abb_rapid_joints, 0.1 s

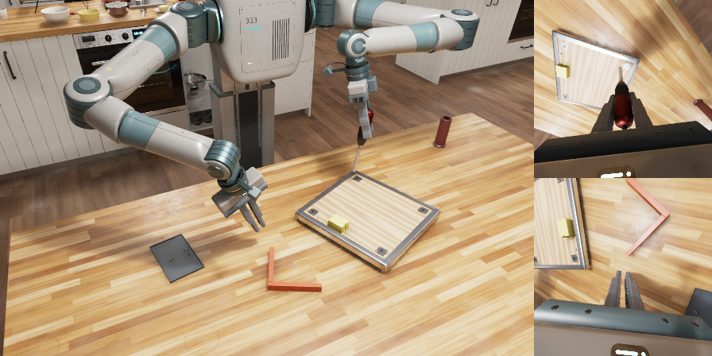R joints 77 52 -96 102 -84 62 37, 565 -234 77, -6 35 -93, 12 -92 -36, 9. L joints 90 34 -91 135 -102 103 -33, 474 163 220, 22 19 -96, -73 68 -4, 32. Torso joints 720. Camera 1320 -555 820, -74 34 -58, 42 91 0
T_ROB_R: MoveAbsJ [77.5,52.4,-96.4,102.1,-83.7,62.4,37.3], vmax, fine, tool0;
T_ROB_R: g_MoveTo 9.4;
T_ROB_L: MoveAbsJ [89.7,34.0,-90.8,135.0,-102.2,102.6,-32.5], vmax, fine, tool0;
T_ROB_L: g_MoveTo 32.0;
Set_torso [720.3];

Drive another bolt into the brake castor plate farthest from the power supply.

T_ROB_R: MoveAbsJ [80.6,58.5,-99.8,104.2,-85.8,65.3,60.5], vmax, fine, tool0;
T_ROB_R: g_MoveTo 9.7;
T_ROB_L: MoveAbsJ [95.1,28.4,-98.7,134.1,-96.8,103.0,-15.2], vmax, fine, tool0;
T_ROB_L: g_MoveTo 22.8;
Set_torso [710.3];
